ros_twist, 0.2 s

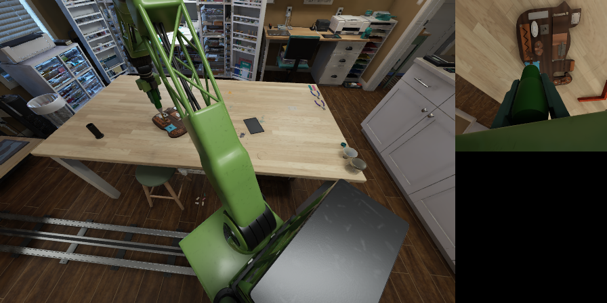R 865 -51 200, 2 0 -100, 27 -96 0, 37. Base. Camera -2 145 710, 48 -41 -78, -65 -76 0

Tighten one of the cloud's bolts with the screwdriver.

twist: {linear: {x: 0.022, y: -0.018, z: -0.006}, angular: {x: 0.00, y: 0.00, z: 0.00}}
gripper: {position: 0.029}
cmd_vel: {linear: {x: 0.000, y: 0.000}, angular: {z: 0.00}}
